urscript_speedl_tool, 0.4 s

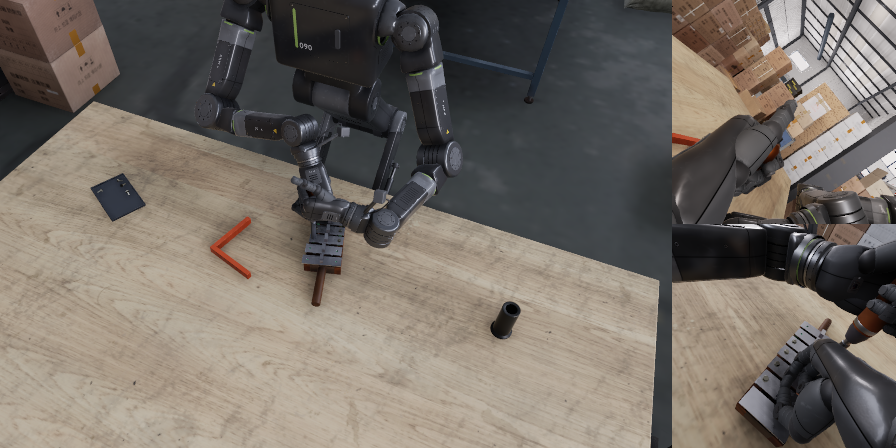R -2 1037 902, 26 97 3, 13 -1 -99, 0, tips 18 40 105, 19 50 107, 7 44 65, -10 42 57, -21 41 52. L -75 874 863, -52 -18 84, 83 11 54, 0, tips 69 -94 79, 22 -33 70, 5 -30 61, -11 -28 59, -29 -50 72. Base. Camera 1083, 1 77 64, 100 -1 0

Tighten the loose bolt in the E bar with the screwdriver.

speedl(in_tool([0.000, 0.000, 0.000, 0.00, 0.00, 0.00]), a=5) # right
rq_move(255) # right
set_thumb([0.000, 0.000, 0.000]) # right
set_index([0.000, 0.000, 0.000]) # right
set_middle([0.000, 0.000, 0.000]) # right
set_ring([0.000, 0.000, 0.000]) # right
set_little([0.000, 0.000, 0.000]) # right
speedl(in_tool([0.006, -0.001, 0.002, 0.00, 0.00, 0.00]), a=5) # left
rq_move(255) # left
set_thumb([0.000, 0.000, 0.000]) # left
set_index([0.000, 0.000, 0.000]) # left
set_middle([0.000, 0.000, 0.000]) # left
set_ring([0.000, 0.000, 0.000]) # left
set_little([0.000, 0.000, 0.000]) # left
set_base([0.000, 0.000, 0.000])
